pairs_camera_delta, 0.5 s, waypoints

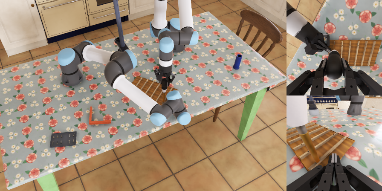R 173 30 1827, -19 -35 92, 97 -18 14, 0. L 129 -83 1705, 2 69 73, -89 -32 32, 36. Camera 2151, -1 -68 -73

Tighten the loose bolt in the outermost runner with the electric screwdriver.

R: position x=+0 y=+4 z=+4 rotation rx=-0.5 ry=+0.0 rz=-0.1 | L: position x=+0 y=+4 z=+4 grip=-9
